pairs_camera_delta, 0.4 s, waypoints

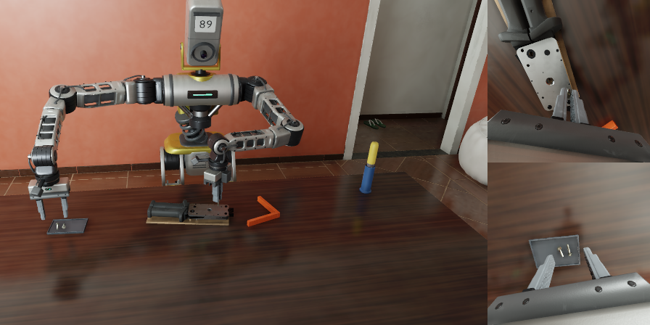R -613 167 1328, -5 90 44, -96 7 -26, 56. L -94 125 1464, -5 90 44, 48 -37 80, 8. Base. Camera 823, 5 -90 -44

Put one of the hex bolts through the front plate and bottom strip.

R: position x=+0 y=+0 z=+0 | L: position x=+0 y=+6 z=+3 grip=-8 | base forward=+0 left=+0 turn_left=+0.0
